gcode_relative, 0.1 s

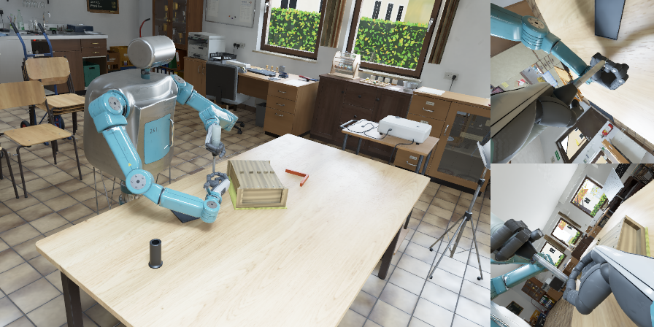R 430 -30 166, -78 60 19, 61 79 2, 0, tips 17 39 106, 19 52 108, 7 44 66. L 493 -50 282, 94 -20 -28, 28 92 27, 0, tips 36 -63 103, 20 -35 72, 6 -35 70. Base. Camera 1003 -1303 841, -30 87 -40, 93 36 10

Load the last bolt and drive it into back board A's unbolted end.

T2 G91 G1 X-0.7 Y-0.7 Z2.8
